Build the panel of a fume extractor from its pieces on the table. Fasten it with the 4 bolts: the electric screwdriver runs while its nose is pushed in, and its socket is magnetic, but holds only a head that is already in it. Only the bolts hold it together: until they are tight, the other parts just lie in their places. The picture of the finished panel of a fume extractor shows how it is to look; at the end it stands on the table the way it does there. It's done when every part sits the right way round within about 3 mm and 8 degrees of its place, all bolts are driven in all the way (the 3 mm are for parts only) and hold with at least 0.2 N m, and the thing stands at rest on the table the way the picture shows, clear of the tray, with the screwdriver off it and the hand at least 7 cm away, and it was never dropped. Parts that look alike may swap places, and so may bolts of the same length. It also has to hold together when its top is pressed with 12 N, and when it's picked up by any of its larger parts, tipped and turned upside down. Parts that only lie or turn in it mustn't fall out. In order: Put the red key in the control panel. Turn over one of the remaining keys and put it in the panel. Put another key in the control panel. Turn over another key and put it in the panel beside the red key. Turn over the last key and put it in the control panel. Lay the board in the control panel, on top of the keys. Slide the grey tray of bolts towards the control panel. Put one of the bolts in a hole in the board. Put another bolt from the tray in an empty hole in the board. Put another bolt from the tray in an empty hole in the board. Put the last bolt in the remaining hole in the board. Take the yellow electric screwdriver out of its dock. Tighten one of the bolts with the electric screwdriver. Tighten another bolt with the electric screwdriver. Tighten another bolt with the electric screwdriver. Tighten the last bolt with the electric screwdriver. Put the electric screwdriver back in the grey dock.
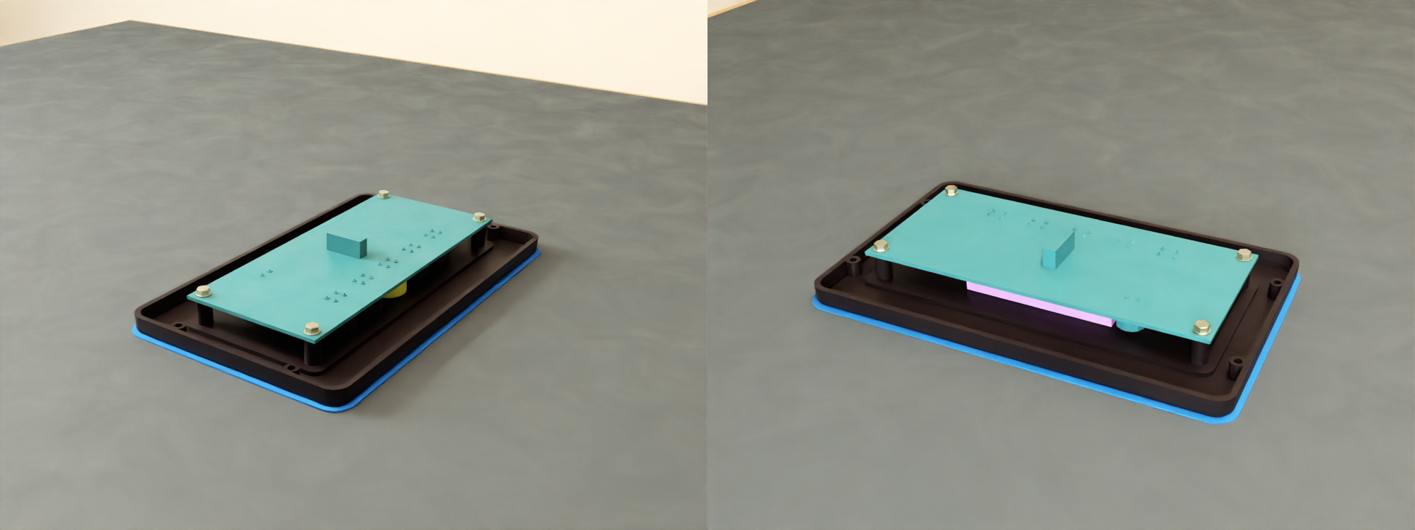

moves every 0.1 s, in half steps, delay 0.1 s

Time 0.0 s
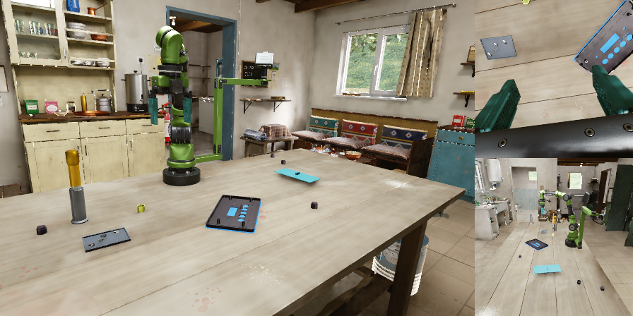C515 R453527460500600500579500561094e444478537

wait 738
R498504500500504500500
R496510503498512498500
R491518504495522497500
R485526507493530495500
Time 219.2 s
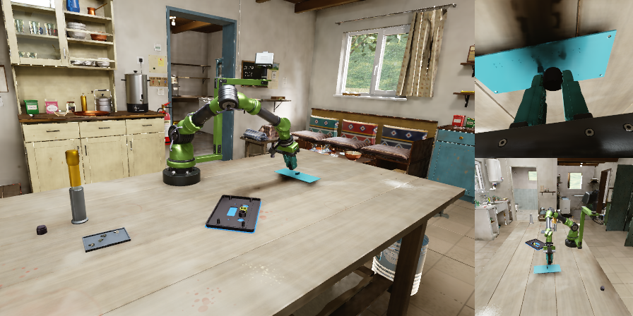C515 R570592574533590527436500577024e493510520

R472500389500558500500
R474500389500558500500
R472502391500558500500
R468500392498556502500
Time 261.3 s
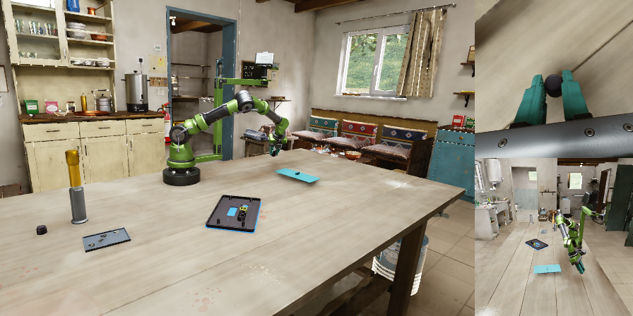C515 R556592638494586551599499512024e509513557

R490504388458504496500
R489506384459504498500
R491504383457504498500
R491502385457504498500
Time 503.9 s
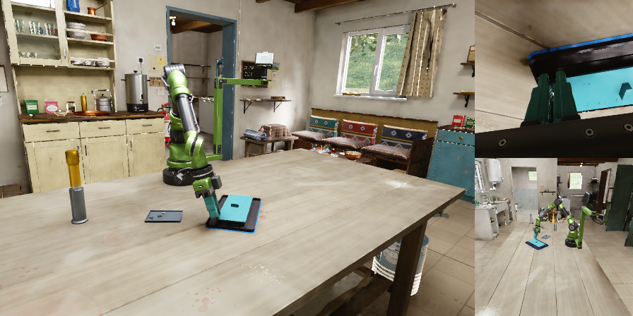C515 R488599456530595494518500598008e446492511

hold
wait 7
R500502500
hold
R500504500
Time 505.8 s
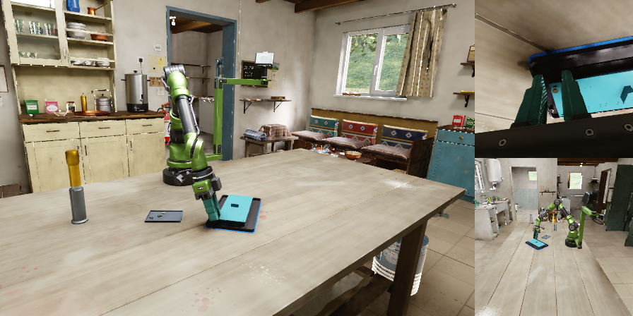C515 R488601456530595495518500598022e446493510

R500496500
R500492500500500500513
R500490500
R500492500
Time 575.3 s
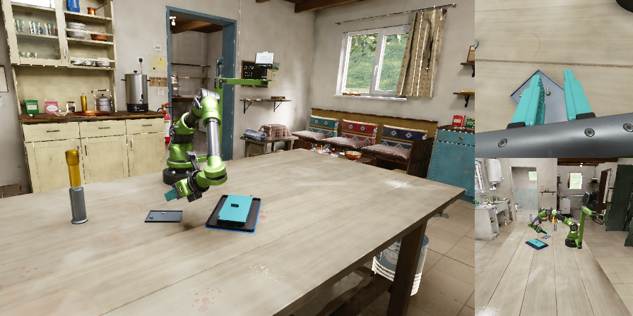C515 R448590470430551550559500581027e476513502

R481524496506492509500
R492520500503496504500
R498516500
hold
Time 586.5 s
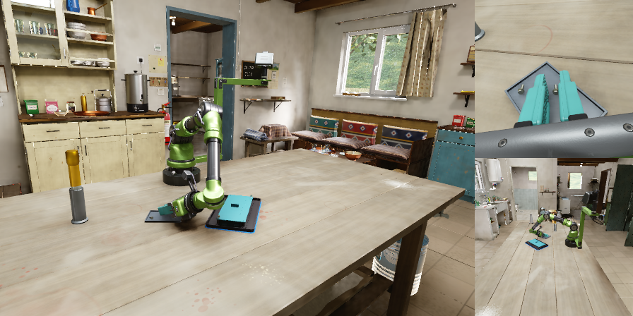C515 R442602470422542547552500586017e478523498

hold
hold
R500502500500500500483
hold
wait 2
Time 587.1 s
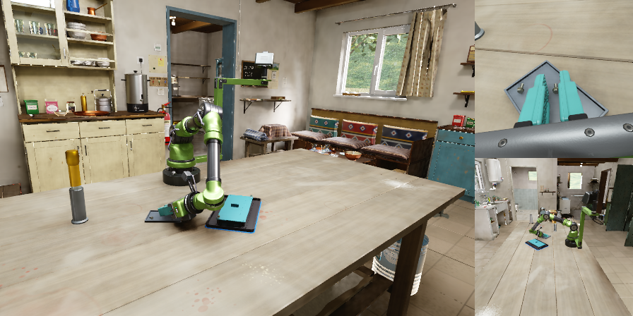C515 R442603470422542547552500585013e479524497

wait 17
R500502502
hold
hold
hold
R500500500
R500494500
R500484500498500498500
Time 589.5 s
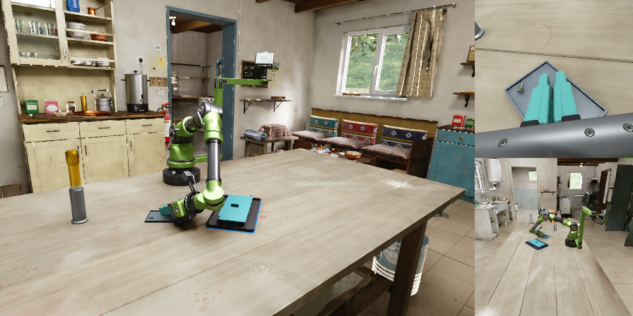C515 R442603470422542547552500586008e479524497

R500472498497500496500
R504462497497498495500
R505454497496494493500
R515454495494488489500
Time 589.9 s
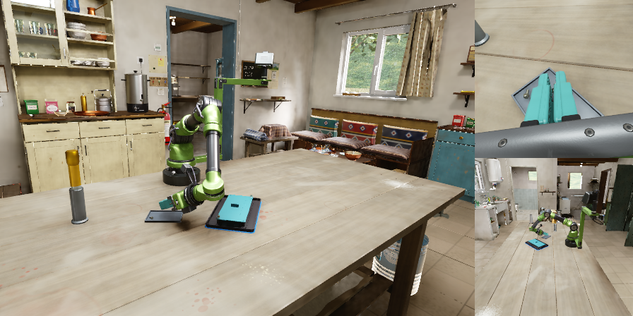C515 R443596469423546545551500586008e478518500

R527464493493480483500
R542478487489470478500
R551490482489464474500
R559496478492458469500
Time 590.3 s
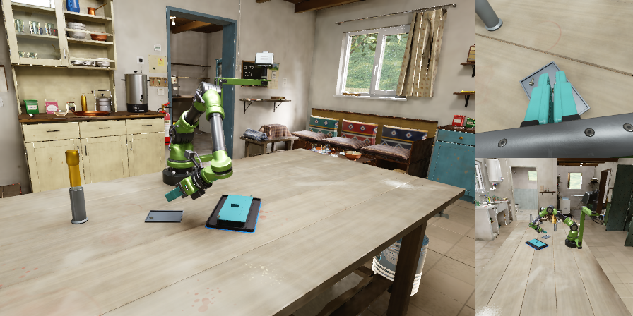C515 R450589467424559528535500594008e476507507

R561500480493456467500
R562500482495456466500
R562500482497456466500
R561498480501456465500
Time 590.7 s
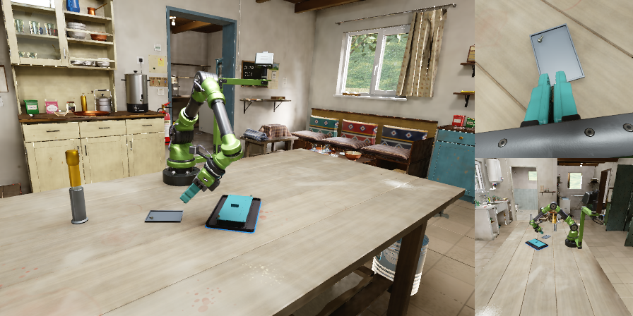C515 R463589463436577502503500600008e473497515

R561500480504456467500
R562502482506456466500
R562502484510456467500
R560502484512456467500
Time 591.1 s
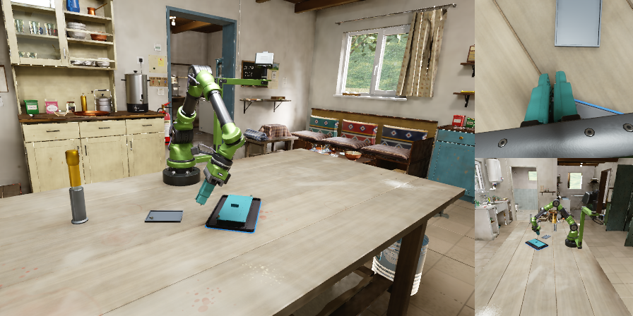C515 R476589459459590487470500595008e467491519

R562500482514456469500
R561498480517456470500
R561498480519456472500
R561500480521456473500
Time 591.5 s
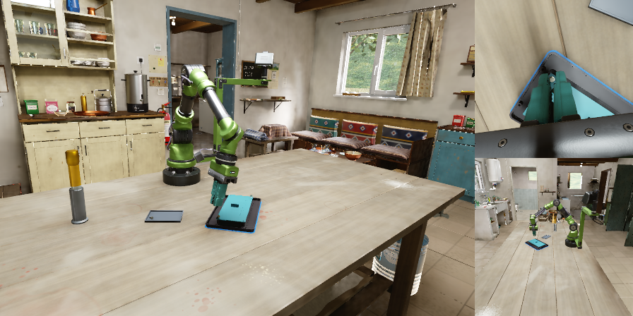C515 R490589455485598489441500580008e461491516

R560502482524456475500
R556504485526456476500
R551506488525460481500
R543512489520466486500
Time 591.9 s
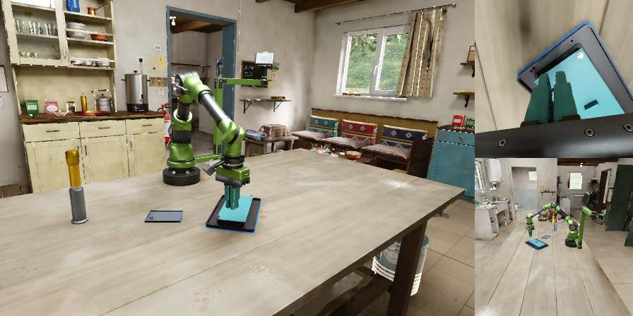C515 R502590451504600505418500557008e458498506

R531520492515474491500
R520526496511484494500
R512526498505492497500
R506522499
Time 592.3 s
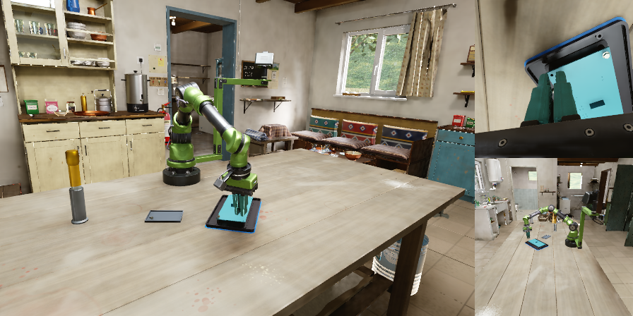C515 R508594450508598517410500543008e460508498

R502516500
R500510500500500500500
hold
hold
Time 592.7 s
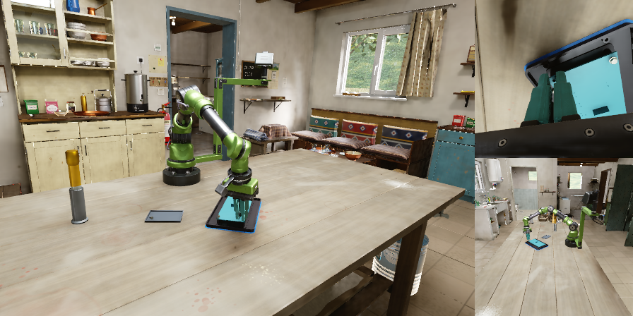C515 R509597450508598517409500542008e461510497

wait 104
R500502500
R502504498
R502506498
R502506500
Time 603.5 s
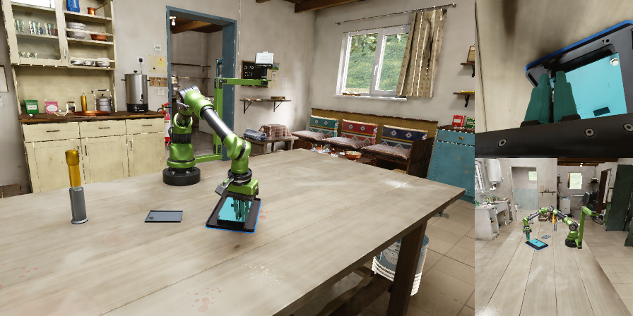C515 R509598449508598517409500542008e461510497

R500506500
R500504500
R500502500
R502502502
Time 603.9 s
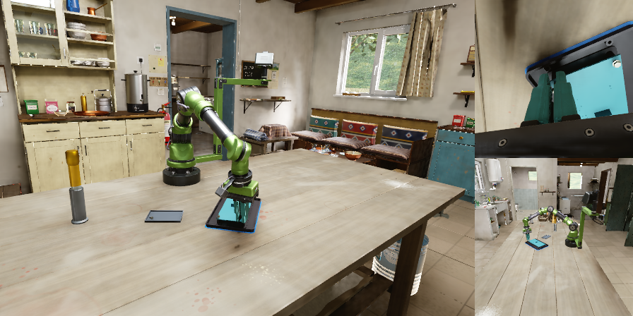C515 R509599449508598517409500542008e461511496

R502504502
R500504502
hold
R498504500
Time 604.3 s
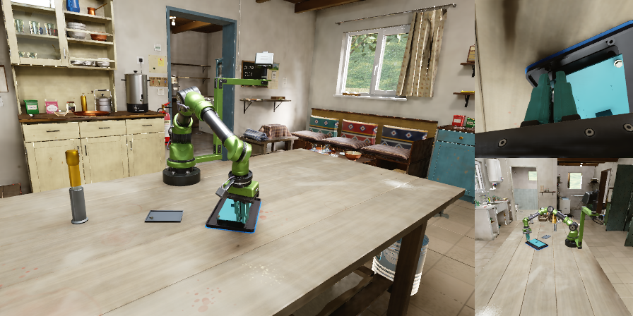C515 R509599450508598517409500542008e461511496

hold
hold
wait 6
R500502500
R500504500
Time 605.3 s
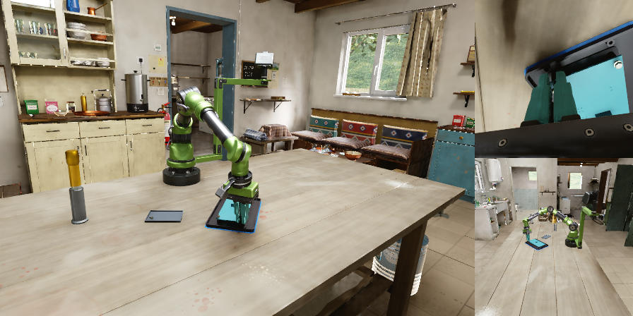C515 R509600450508598517409500542008e461511496

R500506500
R500506500
hold
R500502500500500500514
